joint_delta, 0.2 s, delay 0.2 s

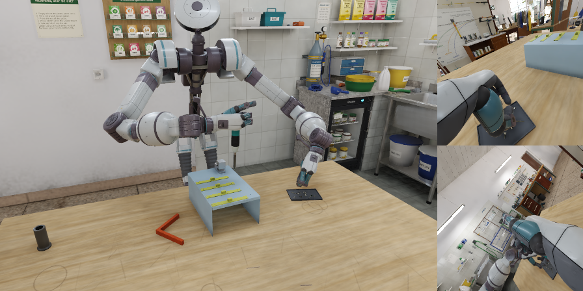R joints 61 36 -47 94 131 -47 20, 672 31 420, -54 84 -2, 84 54 -2, 0, tips 86 117 98, 32 55 88, 7 55 89. L joints 44 46 -35 83 82 -54 -17, 717 287 61, -12 -30 -94, -85 52 -6, 0, tips 24 -45 133, 27 -71 136, 8 -54 93. Torso joints 531. Base. Camera 1755 -470 752, -88 30 -37, 33 94 -1

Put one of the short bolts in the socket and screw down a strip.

R468510515481523471450500t498501500i501501494m500501493 L483522467543358561490500t500500500i500500500m500500499
